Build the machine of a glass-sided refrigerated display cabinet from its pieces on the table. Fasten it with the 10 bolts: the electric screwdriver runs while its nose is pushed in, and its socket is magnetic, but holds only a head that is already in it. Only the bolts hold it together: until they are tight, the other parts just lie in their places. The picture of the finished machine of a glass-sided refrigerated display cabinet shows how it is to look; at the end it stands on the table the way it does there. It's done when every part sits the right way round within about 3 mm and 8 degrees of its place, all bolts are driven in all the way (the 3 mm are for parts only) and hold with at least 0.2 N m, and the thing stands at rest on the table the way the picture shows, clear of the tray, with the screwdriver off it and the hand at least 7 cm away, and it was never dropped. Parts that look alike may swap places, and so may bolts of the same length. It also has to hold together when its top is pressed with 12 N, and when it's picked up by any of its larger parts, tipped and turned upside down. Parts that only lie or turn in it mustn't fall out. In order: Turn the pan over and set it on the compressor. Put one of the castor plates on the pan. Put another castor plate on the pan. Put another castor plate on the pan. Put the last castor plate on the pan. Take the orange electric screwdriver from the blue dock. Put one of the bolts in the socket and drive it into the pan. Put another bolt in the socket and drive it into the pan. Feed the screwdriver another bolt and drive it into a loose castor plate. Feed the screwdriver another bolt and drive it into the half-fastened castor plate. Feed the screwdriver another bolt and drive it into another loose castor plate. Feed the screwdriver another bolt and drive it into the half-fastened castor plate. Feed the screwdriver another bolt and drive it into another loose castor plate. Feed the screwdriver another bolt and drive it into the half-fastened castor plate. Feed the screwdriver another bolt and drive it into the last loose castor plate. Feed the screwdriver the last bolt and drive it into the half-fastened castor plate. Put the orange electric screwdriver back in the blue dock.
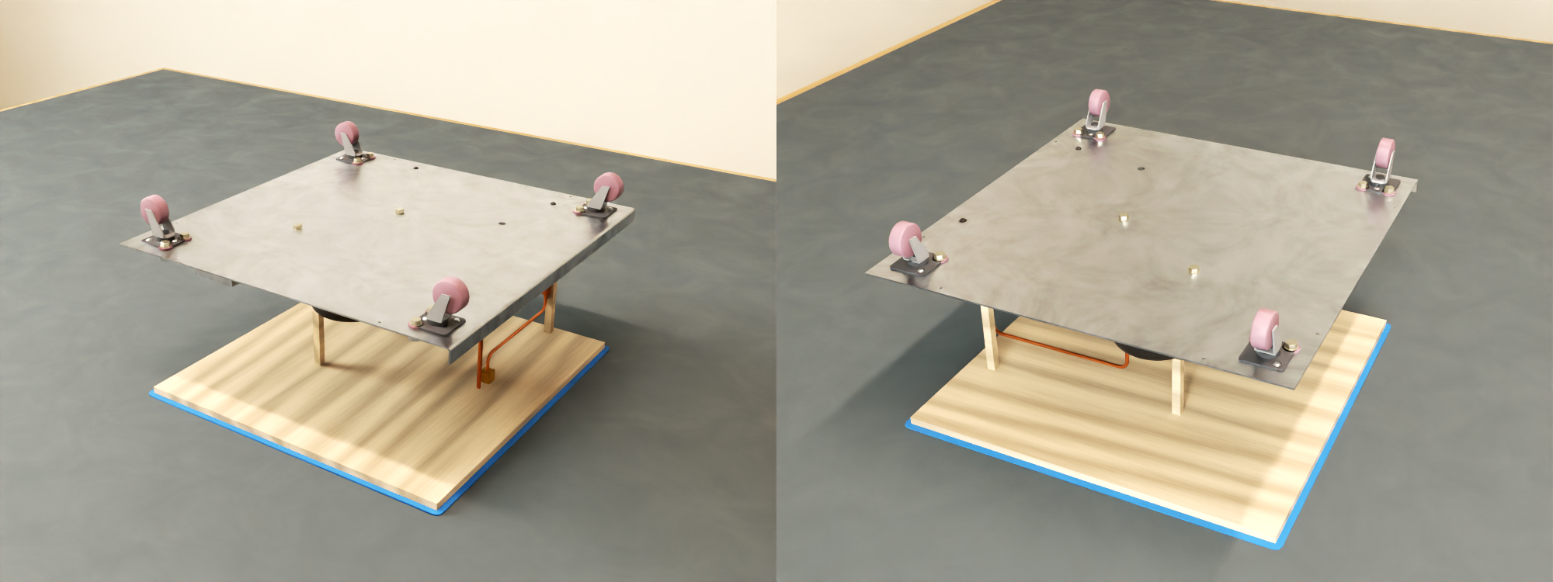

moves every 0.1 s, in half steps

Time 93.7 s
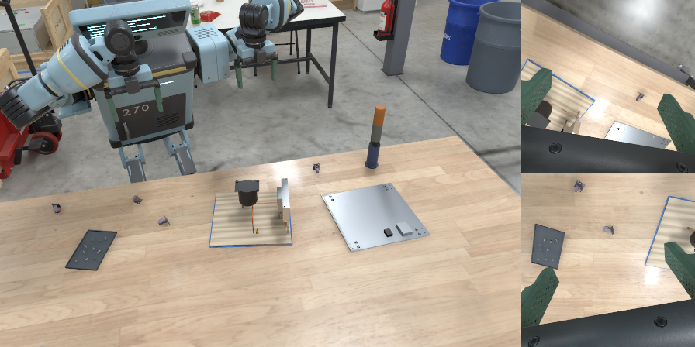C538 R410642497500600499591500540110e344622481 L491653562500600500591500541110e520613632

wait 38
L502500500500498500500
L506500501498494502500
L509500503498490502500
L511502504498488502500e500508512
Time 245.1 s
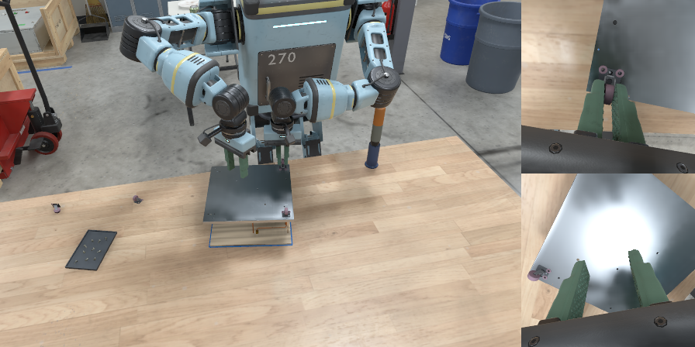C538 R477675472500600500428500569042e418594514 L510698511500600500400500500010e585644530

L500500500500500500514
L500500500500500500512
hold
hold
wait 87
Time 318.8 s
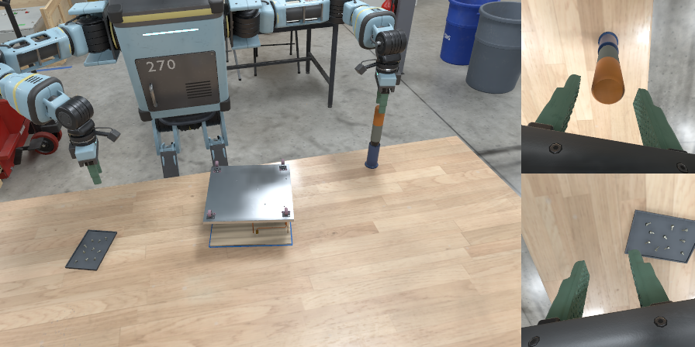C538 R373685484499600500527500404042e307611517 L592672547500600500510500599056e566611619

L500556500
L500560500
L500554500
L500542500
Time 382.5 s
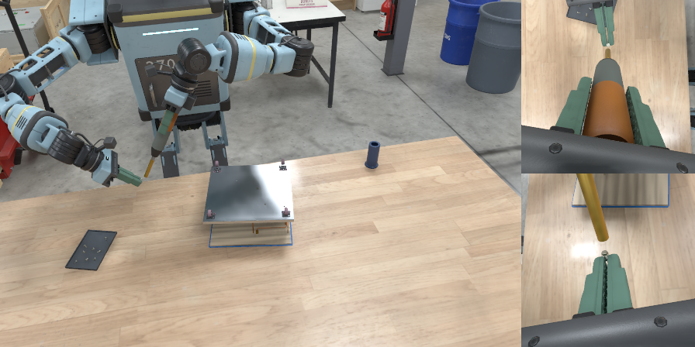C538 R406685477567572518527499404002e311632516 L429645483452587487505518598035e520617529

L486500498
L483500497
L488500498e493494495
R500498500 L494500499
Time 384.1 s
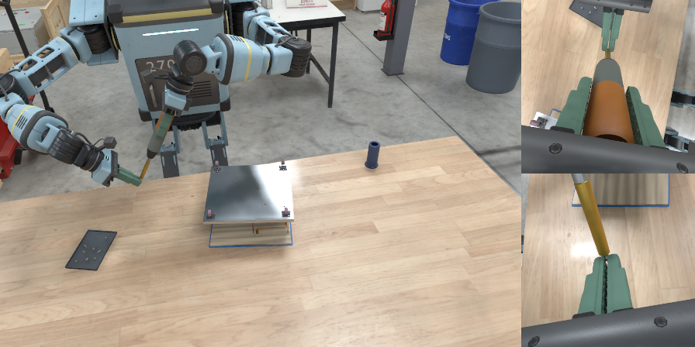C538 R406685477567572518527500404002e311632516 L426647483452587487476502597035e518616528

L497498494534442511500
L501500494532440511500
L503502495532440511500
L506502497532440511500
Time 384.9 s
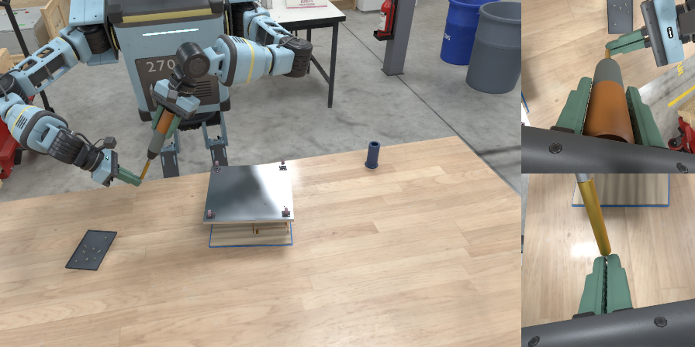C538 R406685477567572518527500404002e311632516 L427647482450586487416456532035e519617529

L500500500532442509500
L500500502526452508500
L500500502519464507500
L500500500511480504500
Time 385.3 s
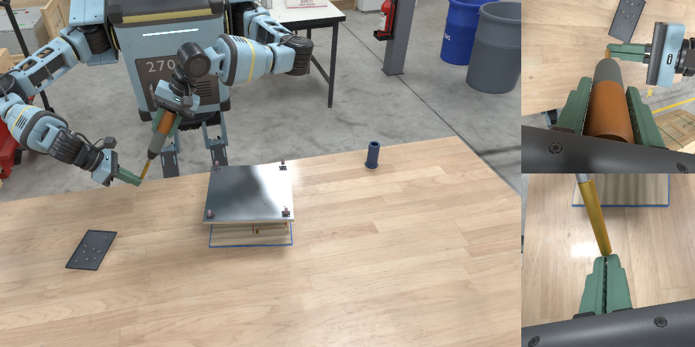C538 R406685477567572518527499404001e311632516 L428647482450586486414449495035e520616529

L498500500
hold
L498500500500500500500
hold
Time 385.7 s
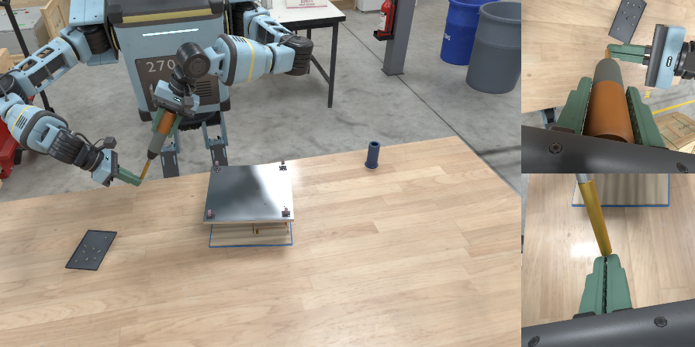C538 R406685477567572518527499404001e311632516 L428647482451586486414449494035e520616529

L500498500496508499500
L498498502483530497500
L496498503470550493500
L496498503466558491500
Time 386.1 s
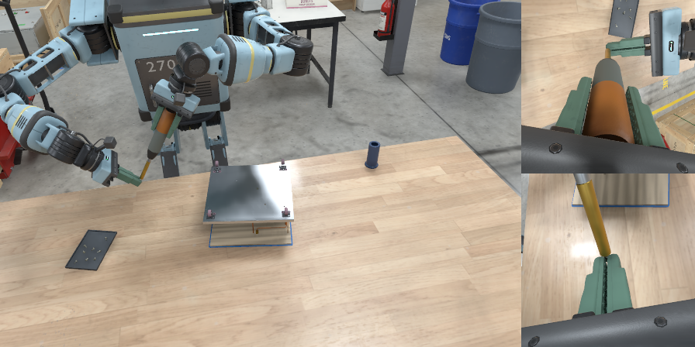C538 R406685477567572518527499404002e311632516 L427647482451586486414454524035e519616529

L498498500466560489500
L498498500466560489500
L498498500466560491500
L500498502466560491500
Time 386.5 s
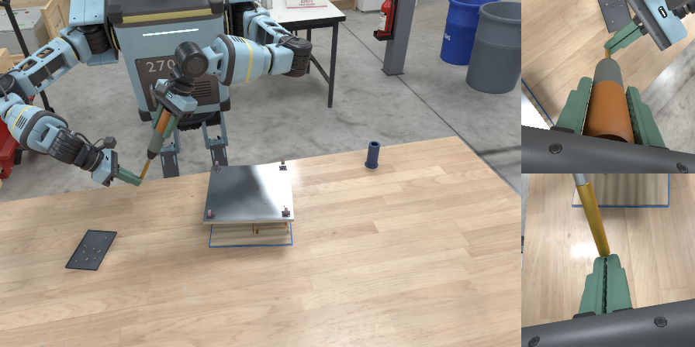C538 R406685477567572518527499404001e311632516 L427647482451586487433472568035e519616528

L498498502466560491500
L498498502466560491500
L498498500470554491500
L500498500483530495500
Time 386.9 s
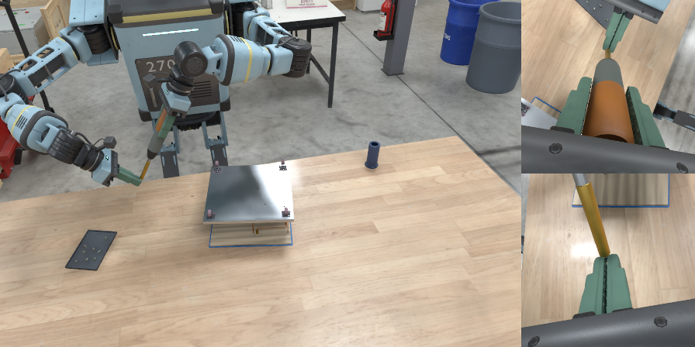C538 R406685477567572518527499404001e311632516 L426647483452586487465495593035e518617528

hold
hold
L500498500500500500500
hold
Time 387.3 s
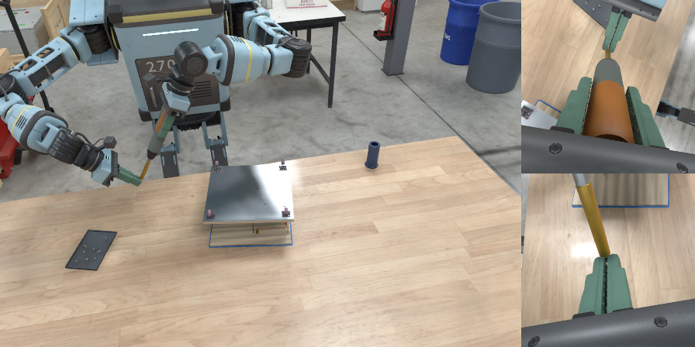C538 R406685477567572518527499404002e311632516 L426647483451586487466495594035e518617528

hold
hold
L502496502
L502494502
L505492503
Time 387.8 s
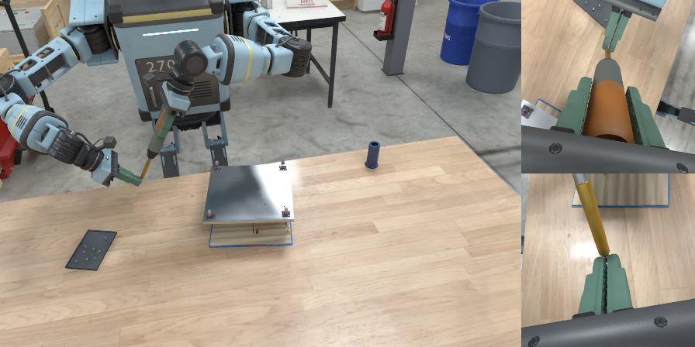C538 R406685477567572518527499404002e311632516 L427647483452587487466495594035e518616528

L509490505
L511490506498500502500
L509492507
L507496505
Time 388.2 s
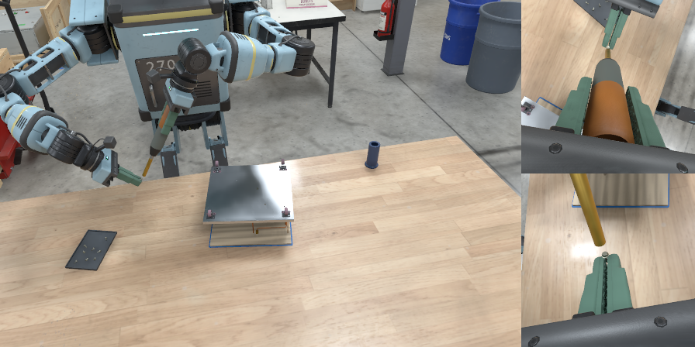C538 R406685477567572518527499404002e311632516 L429645484451586486466496594035e520616529

R500502500 L502498502498500500500
hold
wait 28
L498500500
L491504497
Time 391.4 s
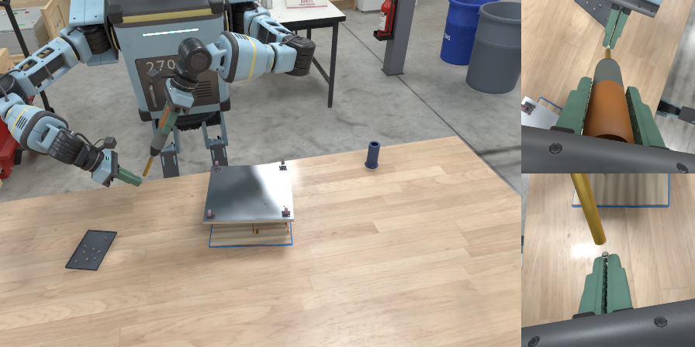C538 R406685477567572518527499404002e311632516 L429645484451586485466497594035e521616529

L489506496
R500498500 L491502495
L493500497
L496500501
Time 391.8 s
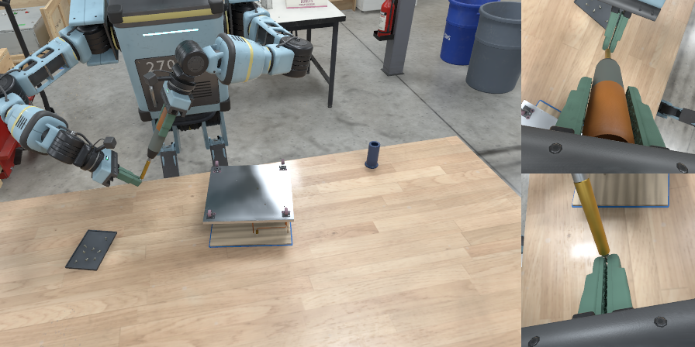C538 R406685477567572518527499404002e311632516 L427647483451586486466496594035e519617529

L498502502
L499500504
L498498500
L497496496
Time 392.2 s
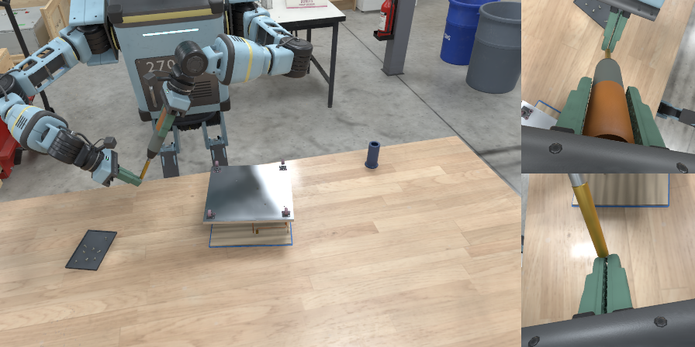C538 R406685477567572518527500404002e311632516 L426647483451586485466496594035e519617529

L499498494
L503500495
L506502499502494502500
L505502503507488503500
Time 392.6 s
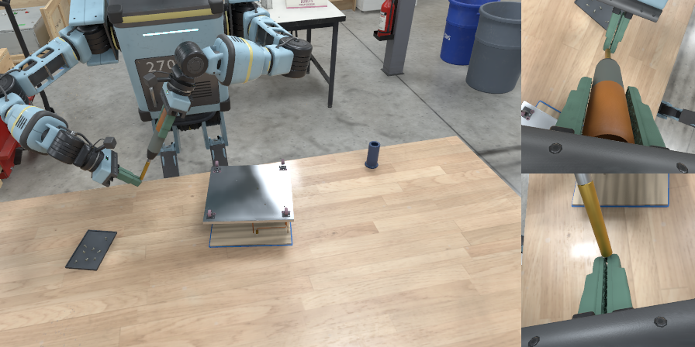C538 R406685477567572518527499404002e311632516 L427647483451586485464496593035e519617529

L499502506515474506500
L495498505524458508500
L494498501530448509500
L495496497534442511500
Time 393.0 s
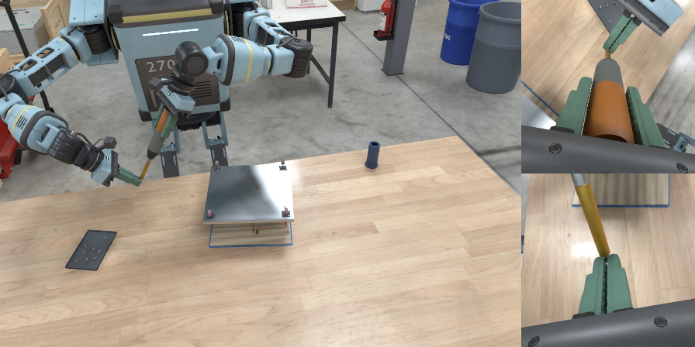C538 R406685477567572518527500404002e311632516 L427647483451586485441480578035e519617529

L499498494535440512500e498494500
L503500495533440513500
L504500499533440513500
L502502502534440511500
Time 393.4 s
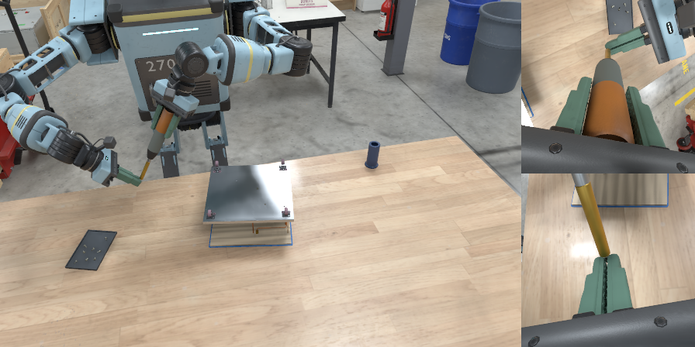C538 R406685477567572518527499404002e311632516 L427647482451586486417459537035e519616529

L500500502534440511500
L500498500532442511500
L500498500534440511500
L500498500534440511500
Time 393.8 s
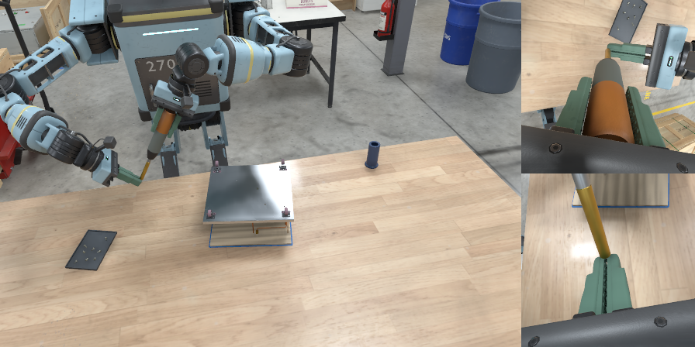C538 R406685477567572518527499404001e311632516 L427648482451586486415449486035e519616529

L500498502530448509500
L502498502524458508500
L502498502515474506500
L502498500507490503500
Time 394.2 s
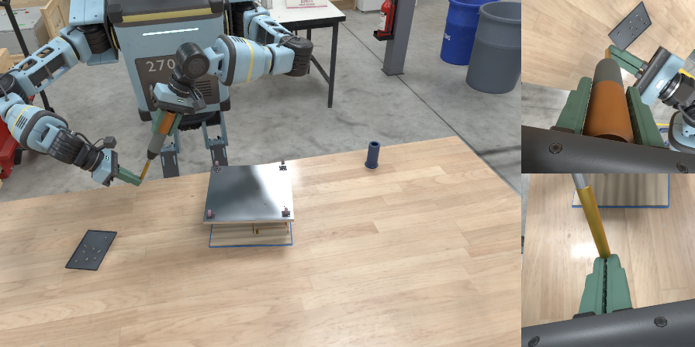C538 R406685477567572518527499404001e311632516 L427648483451586486427451452035e519616529

L500498500
hold
hold
hold
hold
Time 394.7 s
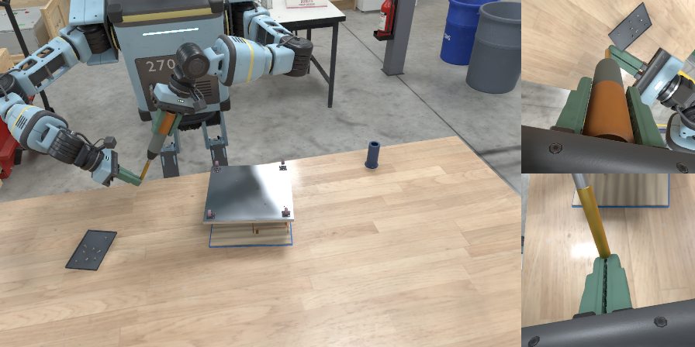C538 R406685477567572518527500404001e311632516 L427648483451586486428451451035e519616529

hold
hold
hold
R500502500500500500514
R500502500500500500511
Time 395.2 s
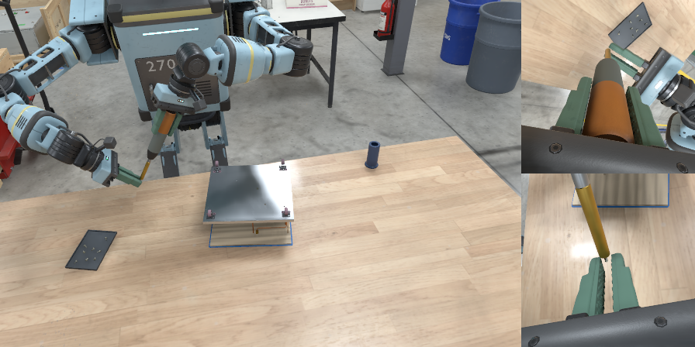C538 R406685477567572518527500404015e311632516 L427648483451586486428451451035e519616529

hold
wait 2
R498500500 L502496500
R493500497 L502494500
R485508492505506505500 L506490501
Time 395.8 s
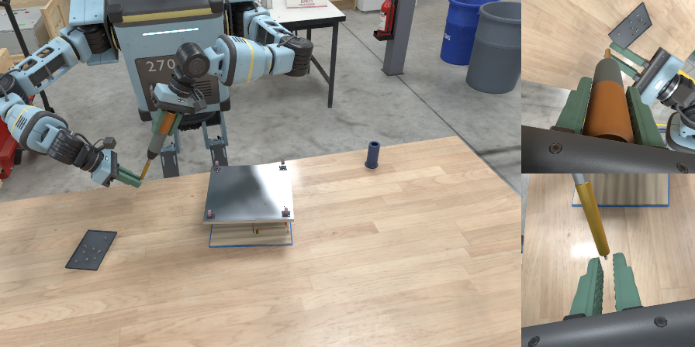C538 R405685477567572518527500404012e311632516 L428648483451586486428451451035e519616529

R475516486512516512500 L515486504500500498500
R464526478520530521500 L528488508501500494500
R456536467529544530503e506480489 L542492511502498489500
R451548460535556537500 L558500517505498483500e527478514
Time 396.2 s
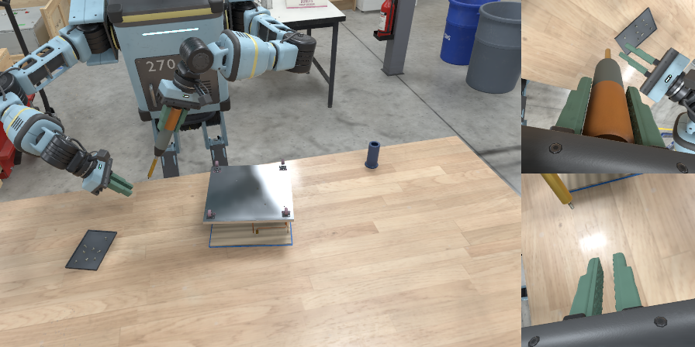C538 R398691472560579516505517402014e311630515 L433646484455588487426455451035e522614530

R450554456536566543496 L570508519507500479500
R446554456532572543500 L578510519508500476500
R442554457528576544500 L581512521508500474500
R442552455523578541500 L581510521508500472500
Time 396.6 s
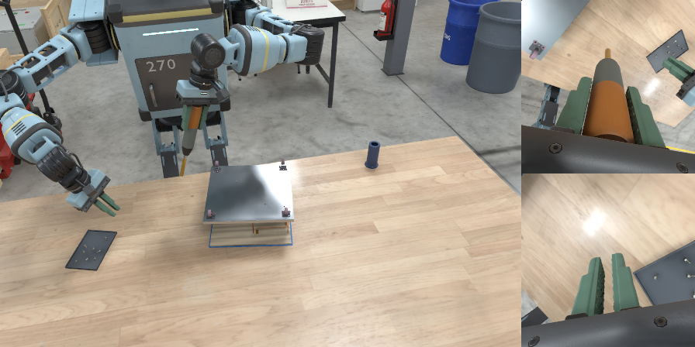C538 R386703463540591511448532421010e316627511 L449648488472596492419472448035e529610534

R444552455519580539500 L582510519508500472500
R444552457514582538500 L580512519508500474500
R444552455510584537500 L578514519506500475500
R446554458504580534500 L568516517507500479500
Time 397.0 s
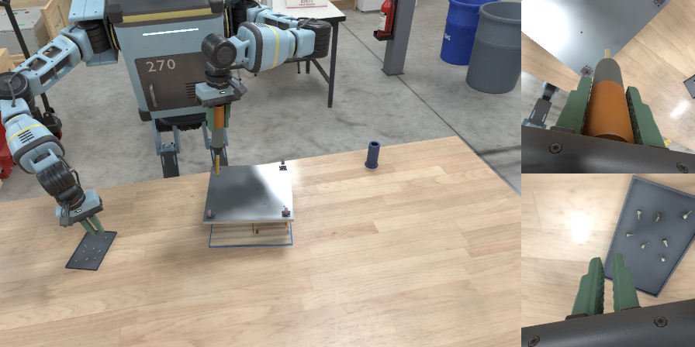C538 R374714453518598505406518470010e323628507 L467651492492600497415491447035e534607538

R451552464501570530500 L551518514506500485500
R461546474498554523500 L530520507502500489500
R475538482496536515500 L513522504
R488530492497518507500 L503516504e500500500
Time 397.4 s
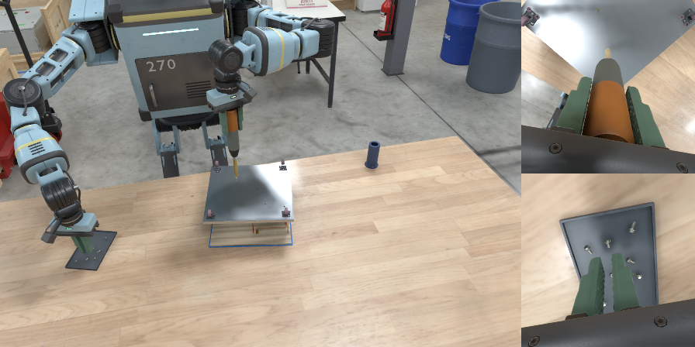C538 R365724447501600500401501511010e331632505 L474656494500600499415499447035e537609540

R498520498498506502500 L500508502502500500500
R500510500 L500502500
R500504500500500500500
hold
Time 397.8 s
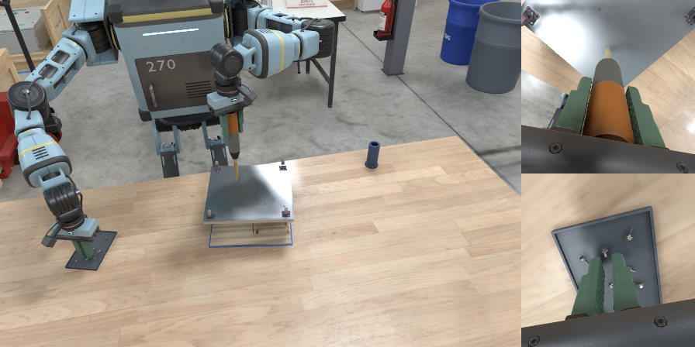C538 R365727446500600500401500514010e332634505 L475658494500600500415500447035e537608540

hold
hold
hold
hold
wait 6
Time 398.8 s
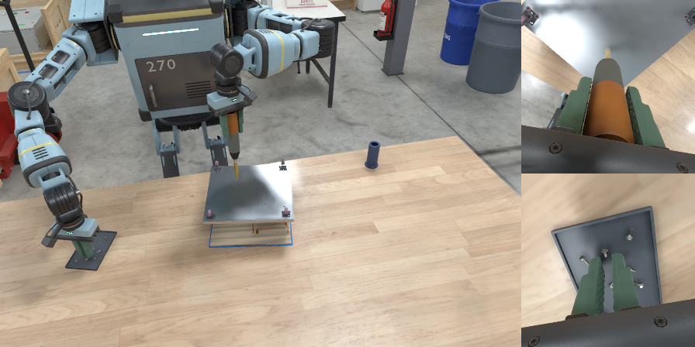C538 R365727446500600500401500514010e332634505 L475658494500600500415500447035e537608540

hold
hold
hold
hold
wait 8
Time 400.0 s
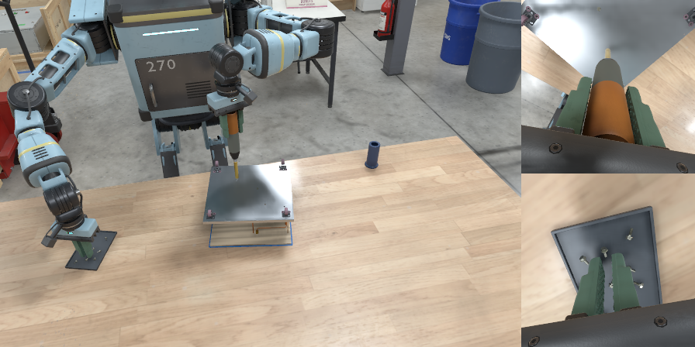C538 R365727446500600500401500514010e332634505 L475658494500600500415500447035e537608540

hold
hold
hold
hold
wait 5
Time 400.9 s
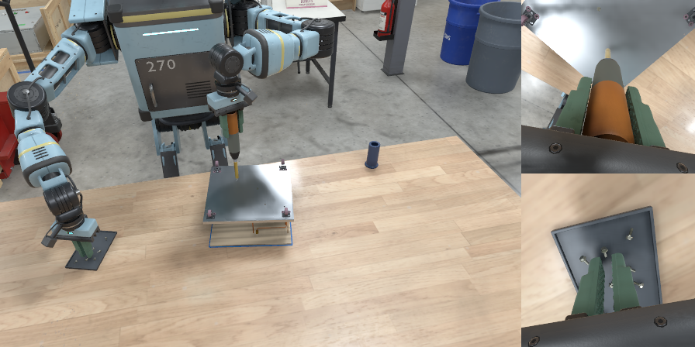C538 R365727446500600500401500514010e332634505 L475658494500600500415500447035e537608540

hold
hold
hold
hold
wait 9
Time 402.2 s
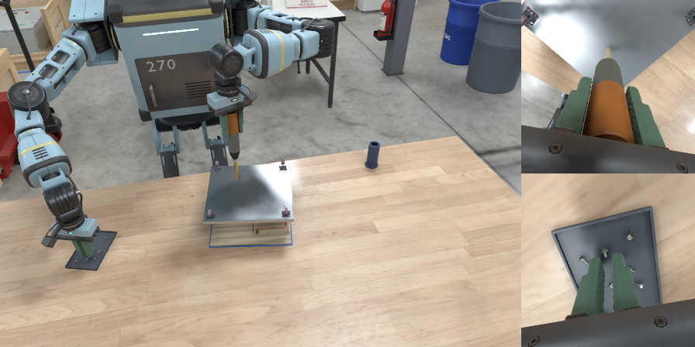C538 R365727446500600500401500514010e332634505 L475658494500600500415500447035e537608540

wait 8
L500498500
L498502498
R502502502 L498504498
R502504502 L500504500
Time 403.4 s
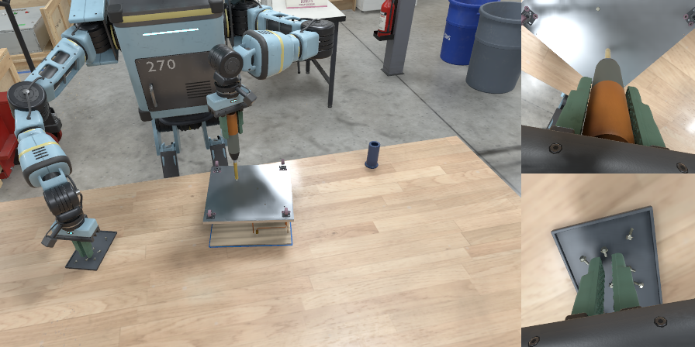C538 R365727446500600500401500514010e332634505 L474659494500600500415500447035e536609540

R502504502 L500502502
R500506500 L498502502
R500508500 L497500505
R500508500 L497500505
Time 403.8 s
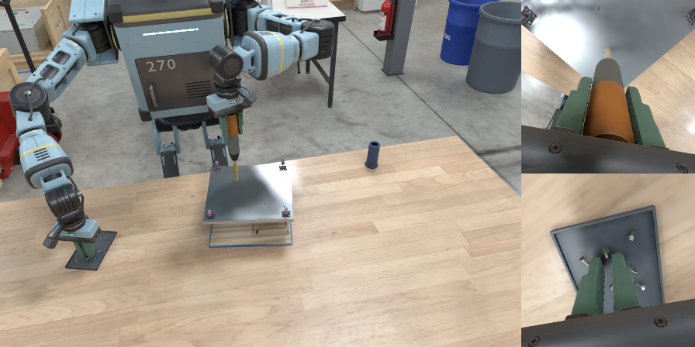C538 R365729447500600500401500514010e333635505 L474659495500600500415500447035e536609540

R500506498 L498498502
L498498500
R500502500 L500500498
hold
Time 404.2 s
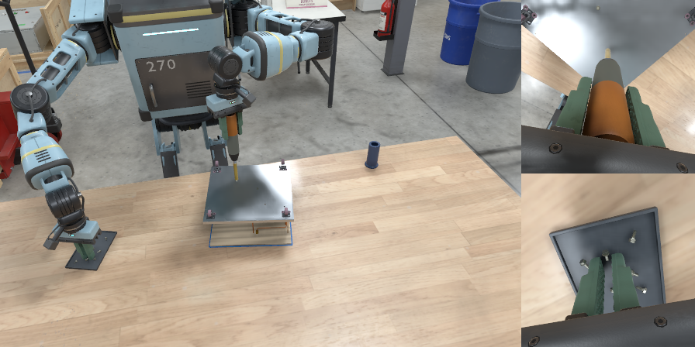C538 R365729446500600500401500514010e334635505 L474660495500600500415500447035e536609540

hold
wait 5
L500500500
L500504500
L500506500
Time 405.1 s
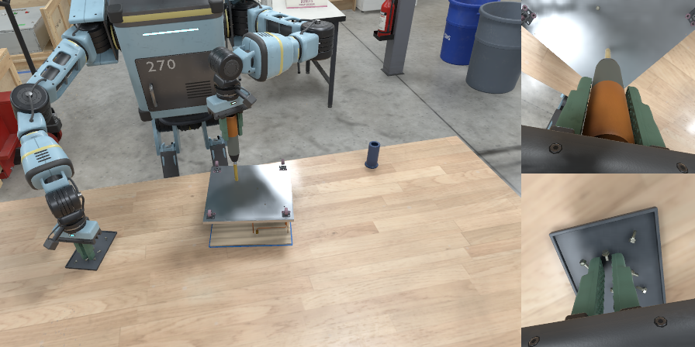C538 R365729446500600500401500514010e334635505 L474660494500600500415500447035e536610540

L498510502
R500502500500500500490 L498512502
L500512502
hold
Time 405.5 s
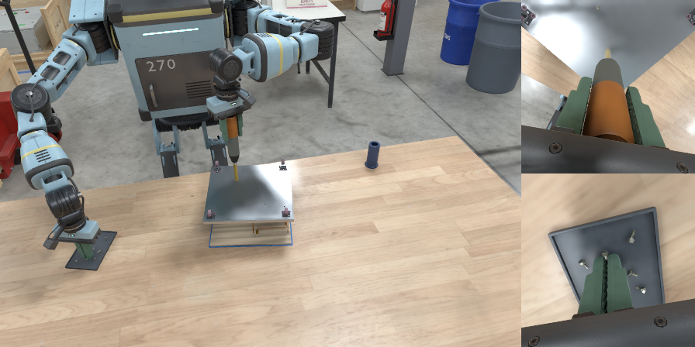C538 R365729446500600500401500514002e334635505 L474661495501600499415500447035e536610540

L500510500
hold
hold
R502502500
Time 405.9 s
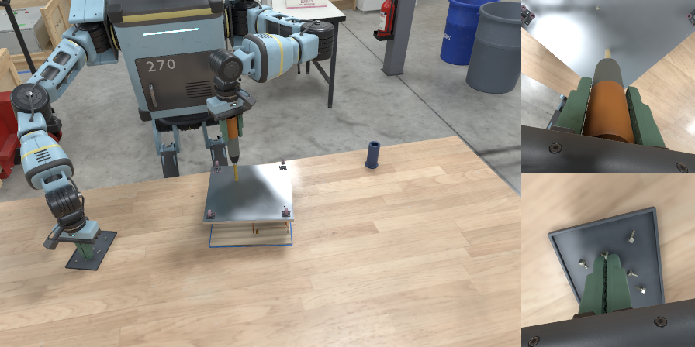C538 R365729446500600500401500514001e334635505 L474661495500600500415500447035e536610540

hold
R502500500
R502496500
R500490500 L498508500
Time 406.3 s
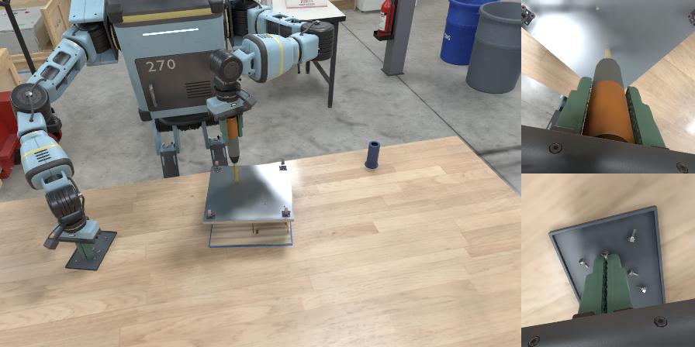C538 R365729447500600500401500514002e333635505 L474661495500600500415500447035e536610540

R498480498e493480497
R498472498
R500468500 L500508500
R500472500
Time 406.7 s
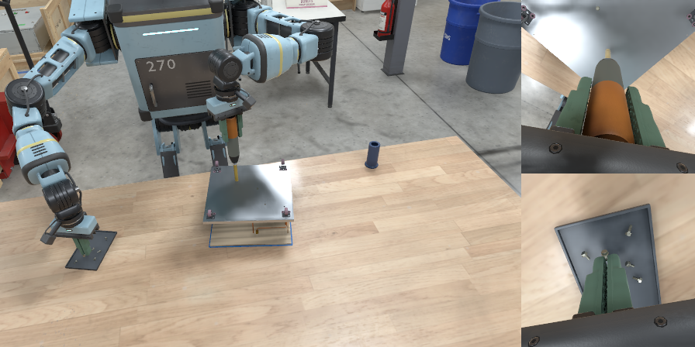C538 R365725446500600499401500514002e331631505 L474661494501600500415500447035e536610540

R500478500
R500486500 L500510500
hold
hold
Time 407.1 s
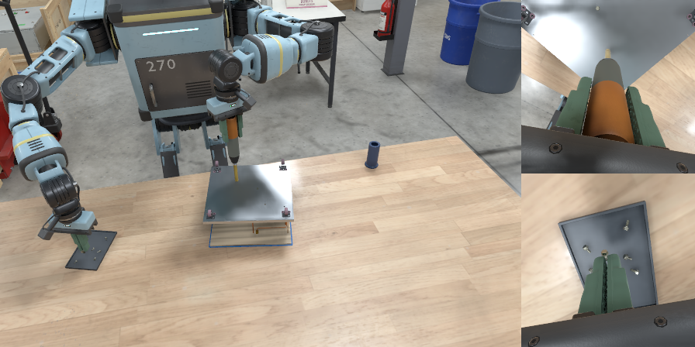C538 R365721447500600500401500514002e330629505 L474662494501600500415500447035e536610540

hold
L500510502
hold
hold
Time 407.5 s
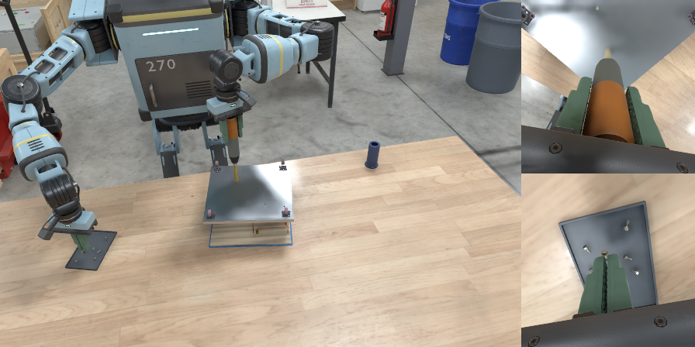C538 R365721447500600500401500514002e330629505 L474662495500600500415500447035e536610540

hold
hold
hold
hold
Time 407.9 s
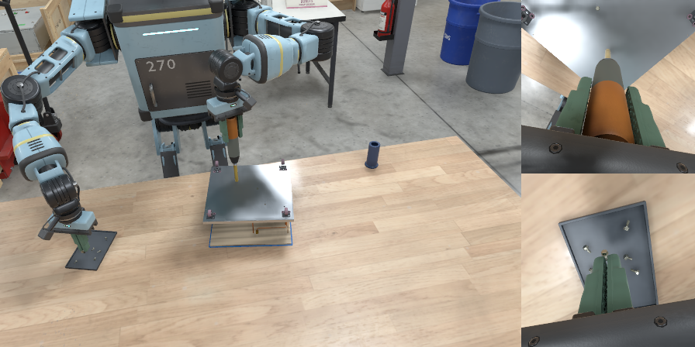C538 R365721447500600500401500514002e330629505 L474662495500600500415500447035e536611540

L500510502
hold
L498510502500500500500
hold
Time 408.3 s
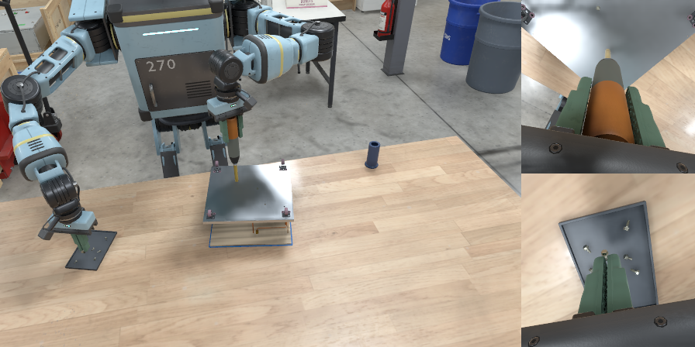C538 R365721447500600500401500514002e330629505 L474662495500600499415500447035e537611540

hold
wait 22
R502500500500498500500
R511496504501490496500 L500506500
R522488512503478491500 L500502500
